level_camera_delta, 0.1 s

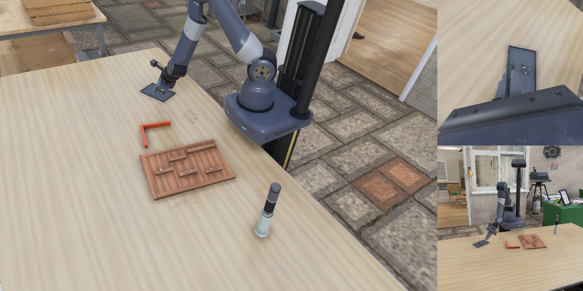R -222 817 1250, -47 76 44, 19 -40 90, 6. Base. Camera 1641, 6 68 73, 100 -8 0

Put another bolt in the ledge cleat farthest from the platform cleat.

R512487455516462485494 B500500500
